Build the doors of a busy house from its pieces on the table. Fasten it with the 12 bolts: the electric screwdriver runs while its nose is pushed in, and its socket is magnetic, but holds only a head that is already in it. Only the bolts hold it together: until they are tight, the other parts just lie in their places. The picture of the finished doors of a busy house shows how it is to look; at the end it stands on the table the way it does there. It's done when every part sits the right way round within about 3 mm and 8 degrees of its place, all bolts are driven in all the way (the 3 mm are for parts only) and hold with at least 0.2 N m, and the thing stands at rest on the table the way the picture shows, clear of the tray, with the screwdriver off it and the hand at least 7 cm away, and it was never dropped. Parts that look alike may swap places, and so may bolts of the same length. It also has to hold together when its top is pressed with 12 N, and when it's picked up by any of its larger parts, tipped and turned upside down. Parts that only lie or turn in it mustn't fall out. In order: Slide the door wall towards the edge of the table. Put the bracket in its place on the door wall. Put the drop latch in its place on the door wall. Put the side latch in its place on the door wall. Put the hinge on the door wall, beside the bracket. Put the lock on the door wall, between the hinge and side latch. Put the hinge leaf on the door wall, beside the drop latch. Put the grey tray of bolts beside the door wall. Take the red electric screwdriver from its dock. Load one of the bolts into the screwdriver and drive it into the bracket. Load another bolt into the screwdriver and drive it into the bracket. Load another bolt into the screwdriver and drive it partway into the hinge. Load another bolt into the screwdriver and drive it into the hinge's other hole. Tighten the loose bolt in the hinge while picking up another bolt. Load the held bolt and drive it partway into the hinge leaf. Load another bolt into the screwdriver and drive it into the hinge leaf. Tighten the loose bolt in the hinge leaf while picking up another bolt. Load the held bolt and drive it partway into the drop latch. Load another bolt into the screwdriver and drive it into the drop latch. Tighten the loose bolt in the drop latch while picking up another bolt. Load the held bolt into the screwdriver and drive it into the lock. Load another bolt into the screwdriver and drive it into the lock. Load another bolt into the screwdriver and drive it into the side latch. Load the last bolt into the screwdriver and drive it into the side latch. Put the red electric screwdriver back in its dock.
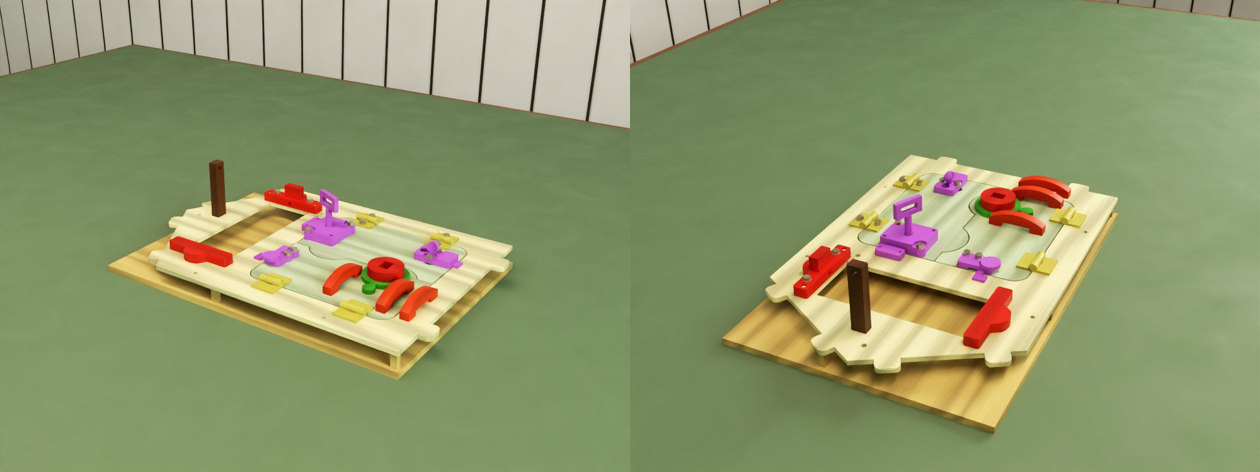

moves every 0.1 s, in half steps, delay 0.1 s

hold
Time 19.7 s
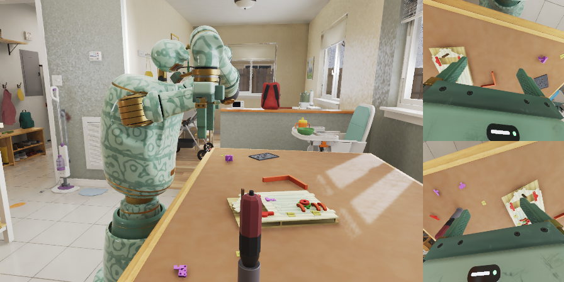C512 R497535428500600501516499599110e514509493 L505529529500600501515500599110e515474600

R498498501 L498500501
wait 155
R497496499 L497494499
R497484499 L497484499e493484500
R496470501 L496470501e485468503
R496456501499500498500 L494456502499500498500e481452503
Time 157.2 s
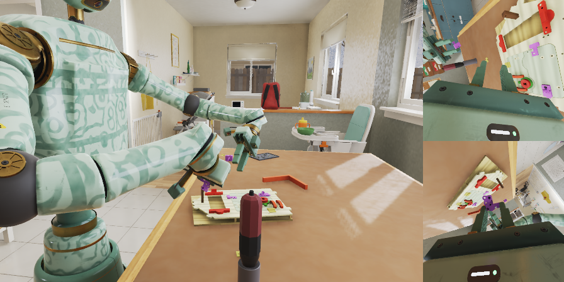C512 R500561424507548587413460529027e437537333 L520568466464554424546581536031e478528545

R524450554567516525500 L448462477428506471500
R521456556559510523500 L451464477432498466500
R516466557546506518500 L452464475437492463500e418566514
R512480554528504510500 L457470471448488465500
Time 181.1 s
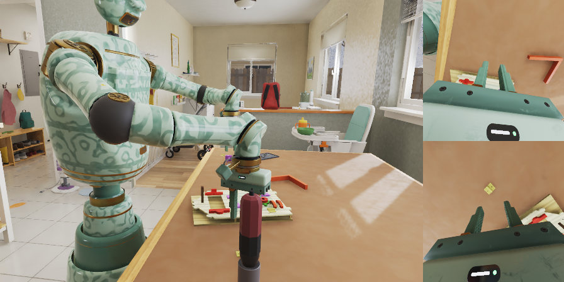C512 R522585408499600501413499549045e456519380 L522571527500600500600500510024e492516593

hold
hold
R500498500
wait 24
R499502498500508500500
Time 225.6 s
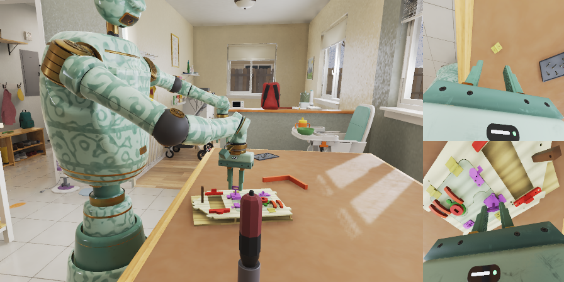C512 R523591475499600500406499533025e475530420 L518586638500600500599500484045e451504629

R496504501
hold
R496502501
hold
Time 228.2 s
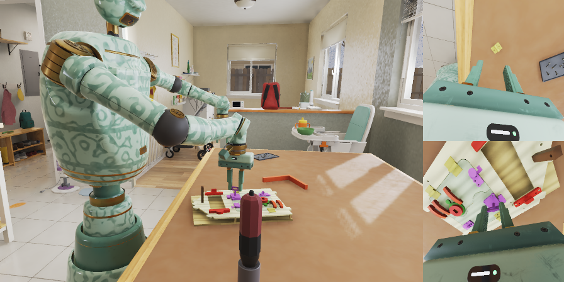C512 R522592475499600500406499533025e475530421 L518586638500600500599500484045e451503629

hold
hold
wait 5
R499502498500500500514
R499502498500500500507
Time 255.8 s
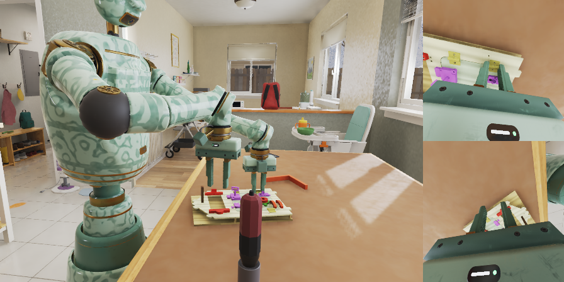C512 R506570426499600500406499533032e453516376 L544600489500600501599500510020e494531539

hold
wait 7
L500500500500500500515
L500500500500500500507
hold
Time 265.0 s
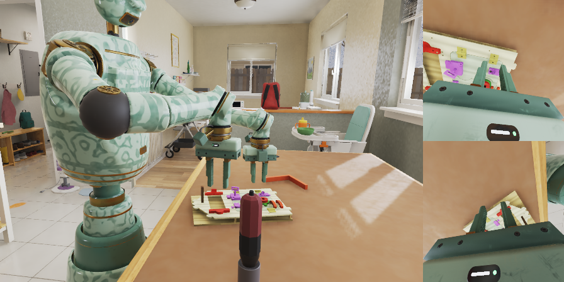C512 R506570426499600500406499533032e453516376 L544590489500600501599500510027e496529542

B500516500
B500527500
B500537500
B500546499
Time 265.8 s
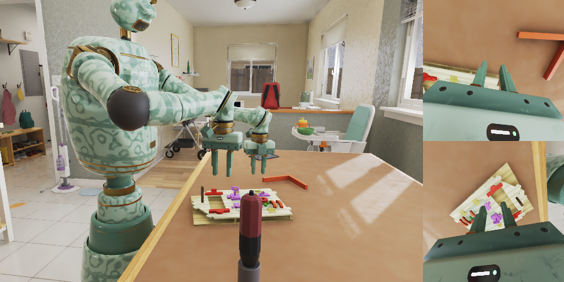C512 R510570453499600500406499533032e458516403 L549590515500600501600500510027e500529569

B500565499
B500564500
B500561500
B500556500
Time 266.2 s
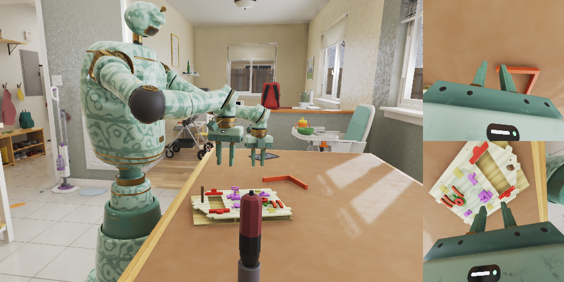C512 R515570483499600500406499533032e463516436 L553590545500600501600500510027e505529602

B500549499
B500541499
B500531500
B500521500
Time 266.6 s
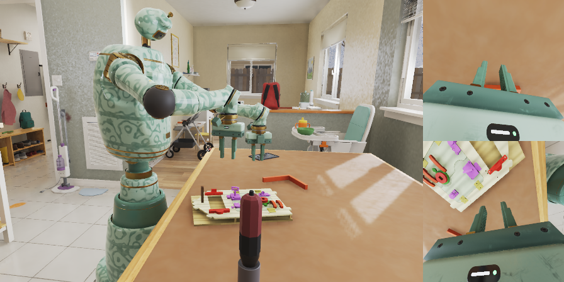C512 R517570500499600499406499534032e465516450 L556590562500600500600500510027e508529616

B500510500
hold
hold
hold
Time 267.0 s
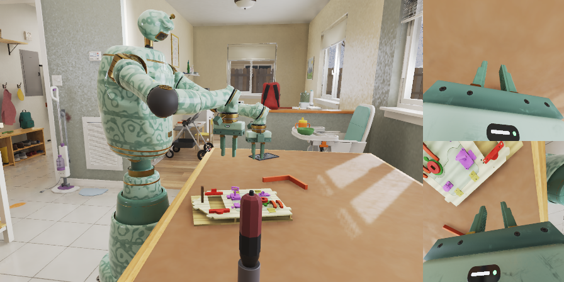C512 R518570505499600500406499534032e466516456 L557590568500600501600500510027e509529621

hold
hold
hold
hold
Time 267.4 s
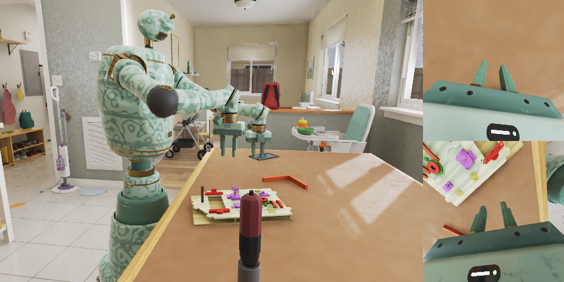C512 R518570505499600500406499534032e466516455 L557590567500600501600500510027e509529621

hold
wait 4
L499494503
L502484511
L507470524500504500500
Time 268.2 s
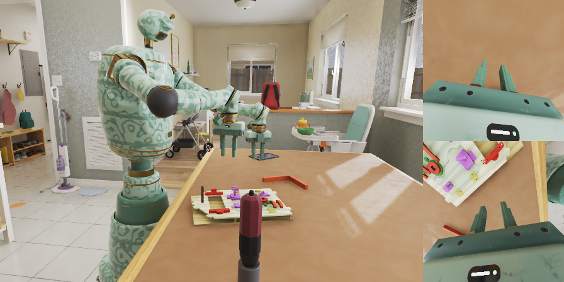C512 R518570505499600500406499534032e466516455 L557590568500600501600500510027e509529621

L512462547500514500500
L518462570500528500511
L525474587500542500500
L530488598499554503540
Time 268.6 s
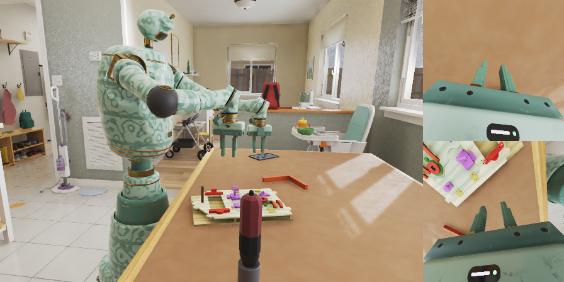C512 R518570505499600500406499534032e466516455 L559583576501600501600499499032e510527630

L532498606501560502540
L534500608500562500540
L531500607500564500531
L529498608500564500500
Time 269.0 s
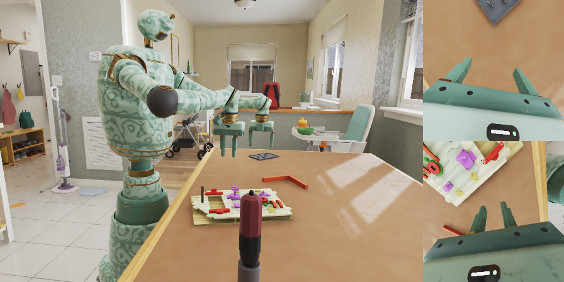C512 R518570505499600500406499534032e466516455 L566582597500600500591500459107e510527644

L530498605500562500500
L529502601500558500500
L528514592500550500500
L523524578502538499500
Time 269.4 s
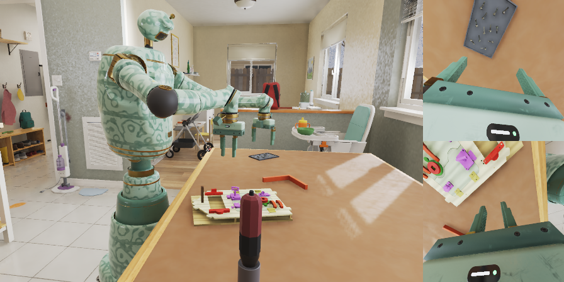C512 R518570505499600500406499534032e466516455 L573582622500600499561500421109e509525655

L515528555502522499500
L508524530502510499500
L503512512
hold
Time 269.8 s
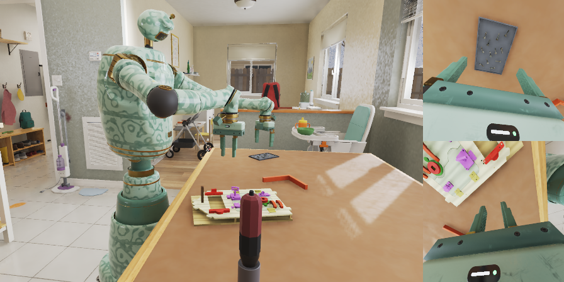C512 R518570505499600500406499534032e466516455 L576588632499600500549500413109e509525655

hold
hold
hold
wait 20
L500502500
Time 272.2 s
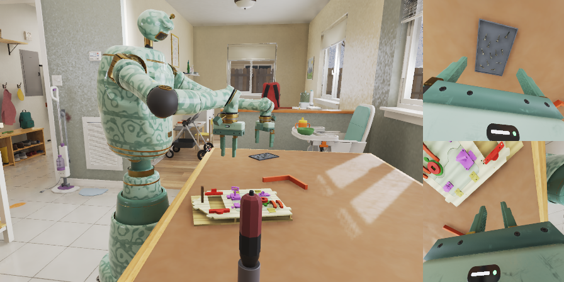C512 R518570505499600500406499534032e466516455 L576588632500600500549500413109e508525655

L501508502
L501518502
L502530503500498500500
L503540505499498498500
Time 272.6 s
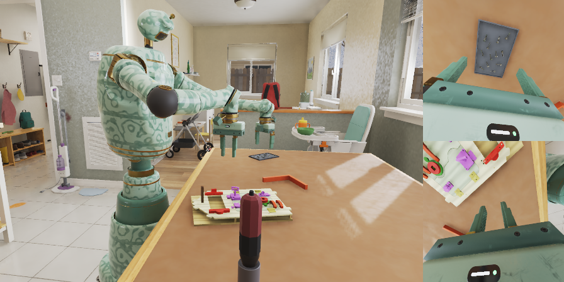C512 R518570505499600500406499534032e466516455 L577591632500600500549500413109e509526654

L503544508499498498500
L502542506
L501536502500498500500
L501530502
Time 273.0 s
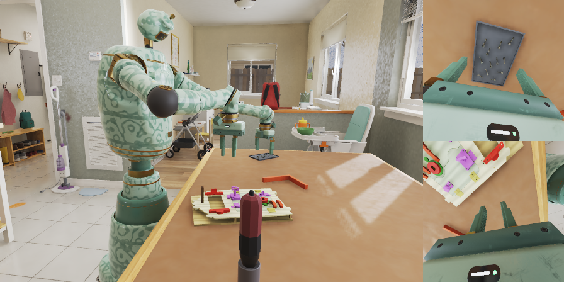C512 R518570505499600500406499534032e466516455 L577599633500600499551500414109e509527650

L501524502
L499520503501500497500
L500512500
L499508503
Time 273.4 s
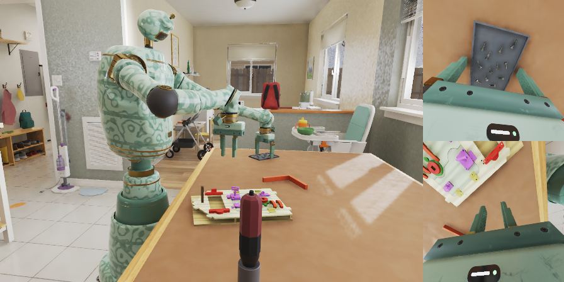C512 R518570505499600500406499534032e466516455 L578605633501600500551499414109e509528646

hold
L500500500
L499498498500500500494
hold
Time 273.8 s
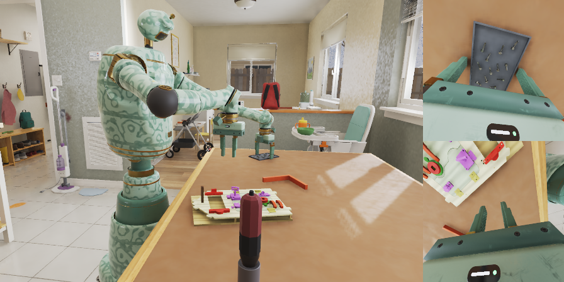C512 R518570505499600500406499534032e466516455 L578605634501600500551499414109e509528645

hold
hold
L500500500500500500483
hold
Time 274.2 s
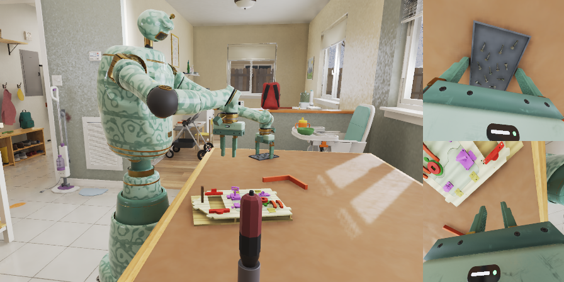C512 R518570505499600500406499534032e466516455 L578605633501600500551499414095e509528645

hold
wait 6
L500498500
L500496500
L500490500
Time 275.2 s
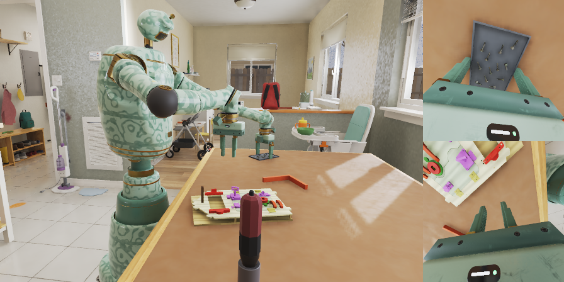C512 R518570505499600500406499534032e466516455 L578605633501600499551499414096e509528645

L501480502
L503468501
L500446500
L498434497
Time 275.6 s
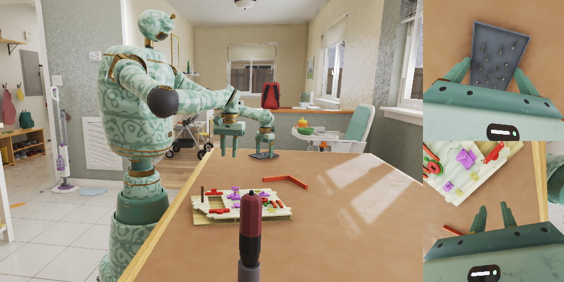C512 R519570505499600500406499534032e466516455 L578603634500600500551500414096e509528647

L497430499
L498434497
L501434497
L501440497
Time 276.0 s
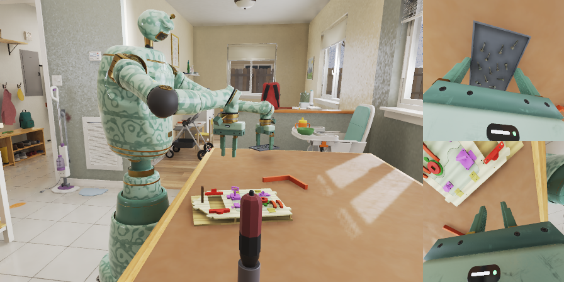C512 R518570505499600500406499534032e466516455 L578591633501600500551500414096e508526654

L500452500
L498468501
L498482501
hold
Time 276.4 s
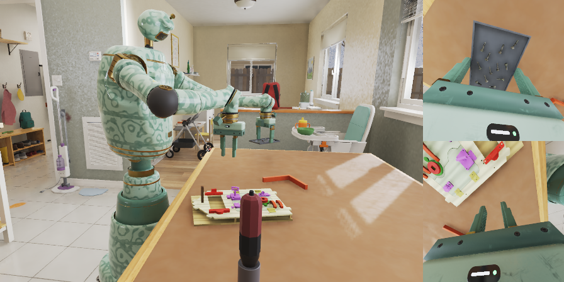C512 R518570505499600500406499534032e466516455 L578582633501600500551500414096e509524657

L499492498
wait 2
B500499500
B500493500
B500483500
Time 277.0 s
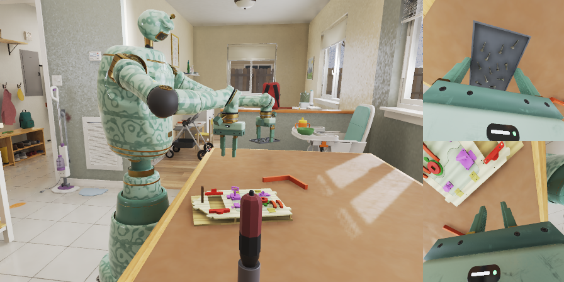C512 R518570505499600500406499534032e465516454 L578582633501600500551499414096e509524655

B500472500
B500462500
B500453501
B500446501
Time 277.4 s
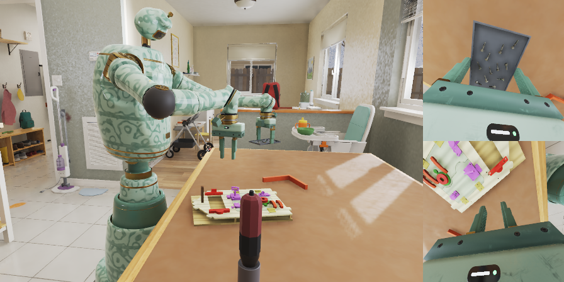C512 R517570495499600499406499534032e464516445 L576582623501600499551499414096e507524646

B501442501
B501441501
B500441501
B500444501
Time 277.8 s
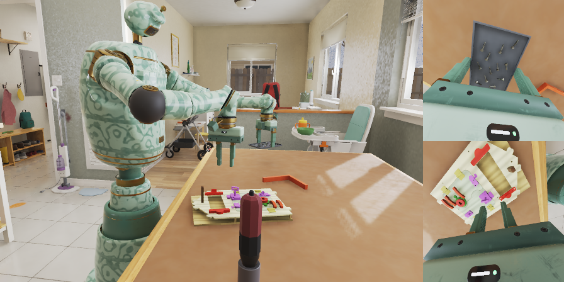C512 R513570472499600500406499533032e461516422 L572582600501600500551499414096e503524623

B500449500
B500457500
B500467500
B500478501
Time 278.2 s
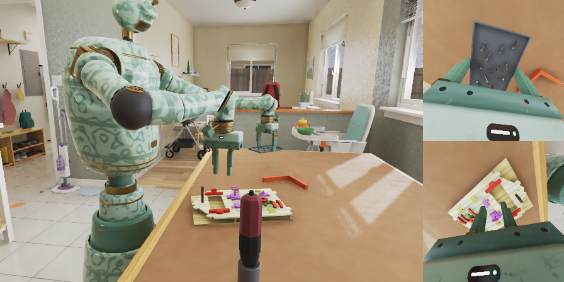C512 R510570449499600500406499533032e457516398 L568582577501600500552500414096e499524599

hold
hold
hold
hold
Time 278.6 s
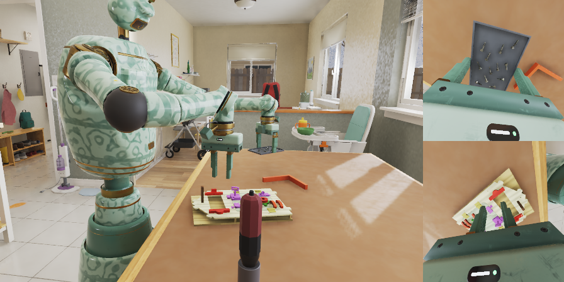C512 R509570446499600500406499533032e457516396 L568582575501600500552499414096e499524597

hold
hold
hold
hold
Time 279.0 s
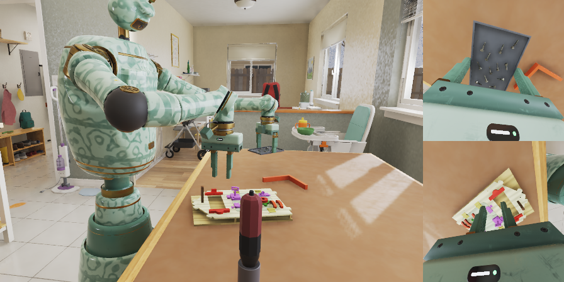C512 R509570446499600500406499533032e457516396 L568582574501600500552499414096e499524597

hold
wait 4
L496492498
L493492493
L488494486
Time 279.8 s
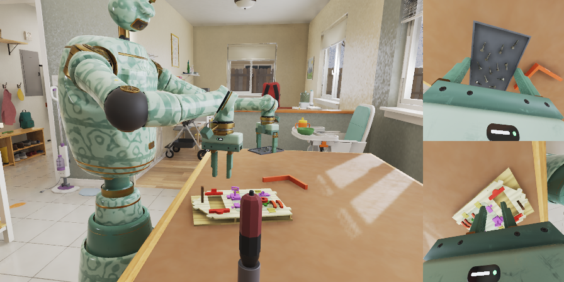C512 R509570446499600500406499533032e457516396 L568582574501600500552499414096e499524597

L481494479
L474492469
L469492461
L463492452500502500500
